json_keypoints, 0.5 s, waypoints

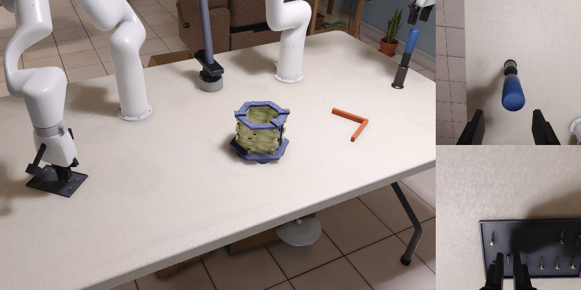R 351 -611 811, 0 0 -100, -70 -71 0, 11. L 305 697 1044, 0 0 -100, 10 -99 0, 56. Camera 1307 -566 1572, -72 33 -62, 42 91 0
{"right": {"points": [351.6, -610.8, 931.3, 362.3, -599.7, 811.3, 340.4, -621.8, 811.3]}, "left": {"points": [305.3, 697.4, 1164.4, 309.0, 659.8, 1044.4, 301.3, 735.1, 1044.5]}}

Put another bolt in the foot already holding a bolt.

{"right": {"points": [353.6, -611.9, 906.0, 364.5, -601.6, 786.0, 342.8, -624.0, 786.1]}, "left": {"points": [305.1, 697.3, 1164.6, 308.9, 659.8, 1044.6, 301.2, 735.1, 1044.6]}}
